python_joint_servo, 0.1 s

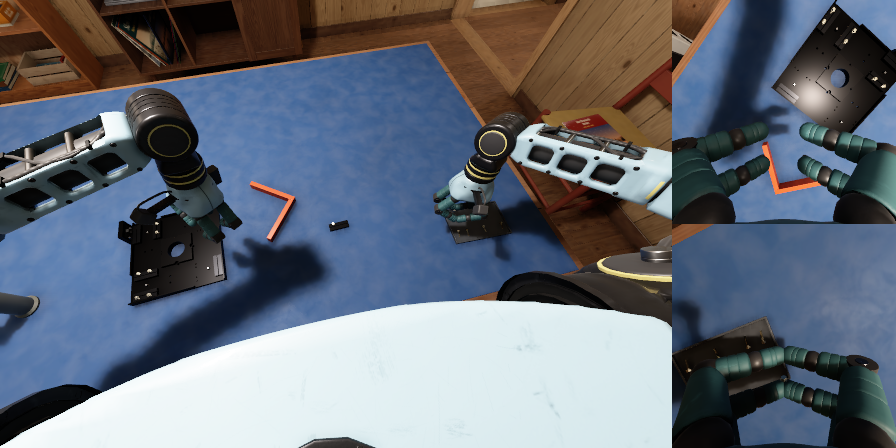R joints 29 80 -52 113 83 -81 -38, 334 -355 806, -20 8 -98, 38 93 0, 0, tips 19 -5 109, 19 5 109, -19 4 108, -19 -5 108. L joints 75 46 -82 117 84 -103 -69, 377 173 909, -14 15 -98, 76 65 0, 26, tips 19 21 109, 19 -21 109, -19 -21 109, -19 21 109. Torso joints 682. Base. Camera 114 -15 1361, 43 -10 -90, -22 -97 0
right.servo_j([0.498, 1.402, -0.900, 1.975, 1.443, -1.405, -0.663])
right.gripper.move(0.000)
right.move_thumb(0.019, -0.005, 0.109)
right.move_index(0.019, 0.005, 0.109)
right.move_middle(-0.019, 0.004, 0.108)
right.move_ring(-0.019, -0.005, 0.108)
left.servo_j([1.316, 0.811, -1.439, 2.040, 1.468, -1.794, -1.204])
left.gripper.move(0.026)
left.move_thumb(0.019, 0.021, 0.109)
left.move_index(0.019, -0.021, 0.109)
left.move_middle(-0.019, -0.021, 0.109)
left.move_ring(-0.019, 0.021, 0.109)
torso.move(0.682)
base.move(0.000, 0.000, 0.000)

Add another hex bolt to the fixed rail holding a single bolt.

right.servo_j([0.493, 1.357, -0.881, 1.965, 1.495, -1.374, -0.318])
right.move_thumb(0.019, -0.001, 0.105)
right.move_index(0.019, -0.004, 0.102)
right.move_middle(-0.019, -0.003, 0.102)
right.move_ring(-0.019, 0.002, 0.102)
